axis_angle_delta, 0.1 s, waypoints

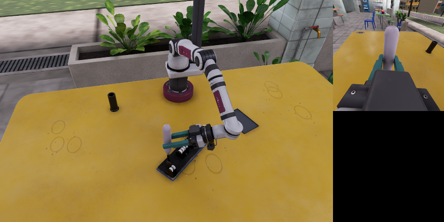R 479 -150 167, -20 -93 -30, -98 21 -1, 29. Camera 1053 -237 860, -73 11 -68, 18 98 -2

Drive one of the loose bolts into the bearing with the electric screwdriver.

position: -0.3 -0.2 0.0; rotation: 0.87 0.43 -0.24 0.7; gripper: 0.0
